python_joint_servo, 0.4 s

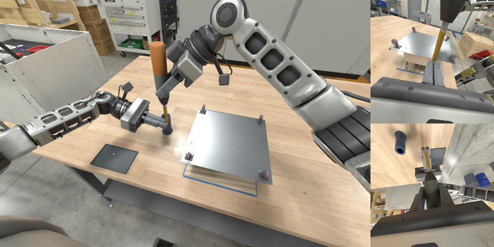R joints 74 -1 -56 77 87 -82 -31, 429 170 292, -14 67 -73, -98 -20 0, 34. L joints 29 57 -40 89 -41 67 -91, 428 181 154, 3 -97 -25, -100 -3 0, 2. Torso joints 396. Base. Head 16 46. Camera 118 22 511, 67 19 -72, 27 -96 0
right.servo_j([1.292, -0.023, -0.978, 1.343, 1.517, -1.423, -0.534])
right.gripper.move(0.034)
left.servo_j([0.511, 0.994, -0.703, 1.557, -0.722, 1.175, -1.583])
left.gripper.move(0.002)
torso.move(0.396)
base.move(0.000, 0.000, 0.000)
head.move(0.273, 0.801)

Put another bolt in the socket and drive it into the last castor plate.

right.servo_j([1.273, 0.026, -1.010, 1.501, 1.371, -1.349, -0.234])
right.gripper.move(0.000)
left.servo_j([0.510, 0.994, -0.702, 1.559, -0.720, 1.175, -1.584])
left.gripper.move(0.000)
head.move(0.275, 0.801)
